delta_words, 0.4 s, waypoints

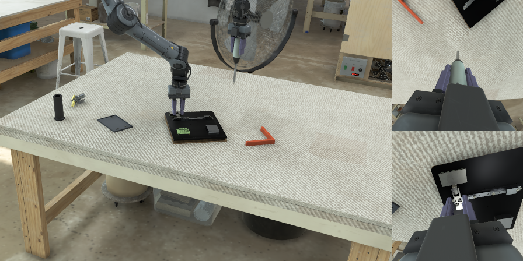R -35 840 1846, 0 100 0, 98 0 20, 25. L 225 591 2017, 1 100 1, -80 0 60, 35. Base. Camera 1663, 3 45 89, 100 -6 0

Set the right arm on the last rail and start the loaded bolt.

R right 1 up 28 near 1 tipaway 0 open 25 L up 1 tipaway 0 close 34 B500500500
